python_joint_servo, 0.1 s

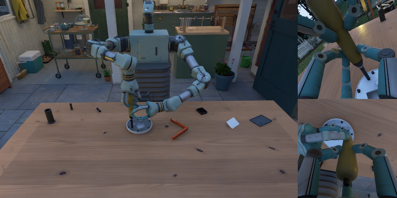R joints 103 20 -103 75 -107 103 -54, 578 -106 950, -1 0 -100, -25 -97 0, 22, tips 0 -19 145, 18 9 144, -16 9 145. L joints 64 24 -92 81 -139 -21 -54, 591 -100 893, 34 -94 0, -94 -34 0, 18, tips 0 30 146, 7 -8 142, -7 -8 142. Torso joints 305. Base. Camera 1535 1 1545, -86 -1 -51, 0 100 -1
right.servo_j([1.806, 0.342, -1.806, 1.307, -1.872, 1.794, -0.945])
right.gripper.move(0.022)
right.move_thumb(0.000, -0.019, 0.145)
right.move_index(0.018, 0.009, 0.144)
right.move_middle(-0.016, 0.009, 0.145)
left.servo_j([1.125, 0.420, -1.605, 1.417, -2.426, -0.368, -0.939])
left.gripper.move(0.018)
left.move_thumb(0.000, 0.030, 0.146)
left.move_index(0.007, -0.008, 0.142)
left.move_middle(-0.007, -0.008, 0.142)
torso.move(0.305)
base.move(0.000, 0.000, 0.000)

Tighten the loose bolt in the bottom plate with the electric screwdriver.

right.servo_j([1.799, 0.341, -1.808, 1.302, -1.872, 1.792, -0.944])
right.gripper.move(0.007)
right.move_thumb(0.002, 0.009, 0.128)
right.move_index(-0.014, -0.011, 0.119)
right.move_middle(0.010, -0.010, 0.126)
left.servo_j([1.121, 0.421, -1.604, 1.418, -2.426, -0.366, -0.943])
left.gripper.move(0.003)
left.move_thumb(0.000, -0.004, 0.127)
left.move_index(-0.002, 0.017, 0.129)
left.move_middle(0.002, 0.016, 0.129)
